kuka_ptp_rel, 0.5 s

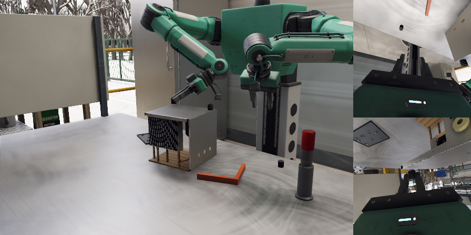R joints 101 4 -124 117 -127 106 -31, 527 -65 214, 72 -46 -51, 53 84 -1, 19. L joints 71 58 -75 105 109 -102 66, 467 292 228, -47 -19 -86, 30 -95 5, 40. Torso joints 671. Camera 1343 865 438, -64 -73 -24, -75 67 -3

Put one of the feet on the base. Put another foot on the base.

R: PTP_REL {A1 0.01, A2 -0.37, A3 -0.65, A4 -0.22, A5 0.04, A6 -0.51, A7 0.49}
R: GRIP(0.2)
L: PTP_REL {A1 -2.65, A2 12.22, A3 -3.57, A4 2.15, A5 -10.54, A6 6.97, A7 -17.58}
L: GRIP(43.5)
SET_torso({t1 1.1})
